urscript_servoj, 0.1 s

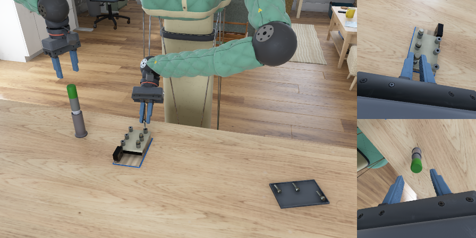R joints 84 63 -105 130 -106 77 0, 557 -268 265, 0 0 -100, 94 -34 0, 56. L joints 67 19 -125 121 6 -101 -54, 522 -18 85, 77 9 -64, 10 -99 -3, 14. Torso joints 855. Base. Camera 1413 334 721, -81 -21 -55, -24 97 0
servoj([1.4599, 1.0953, -1.8263, 2.2745, -1.8502, 1.3356, -0.0018]) # right
rq_move(126) # right
servoj([1.1623, 0.3240, -2.1752, 2.1053, 0.1007, -1.7646, -0.9419]) # left
rq_move(223) # left
set_torso([0.855])
set_base([0.000, 0.000, 0.0000])

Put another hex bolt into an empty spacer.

servoj([1.1608, 0.3242, -2.1761, 2.1031, 0.0997, -1.7616, -0.9414]) # left
rq_move(235) # left
set_base([0.000, 0.000, -0.0002])
